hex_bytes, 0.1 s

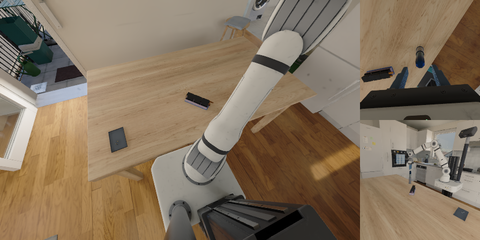R 438 482 544, 1 100 0, 82 0 -57, 58. Base. Camera 1504, 0 86 51, 100 0 0

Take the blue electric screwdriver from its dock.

7F77FE83D80080080078E800800800
